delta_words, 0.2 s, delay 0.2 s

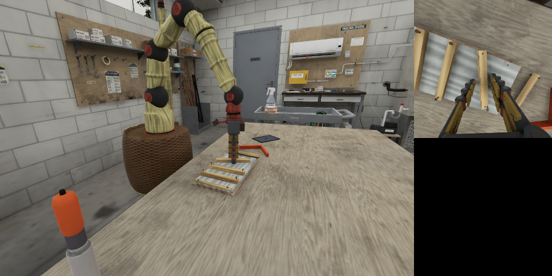R 111 343 800, 1 100 0, 12 0 99, 40. Base. Camera 1141, -1 29 96, 100 3 0

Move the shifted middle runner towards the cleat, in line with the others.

R away 1 close 23
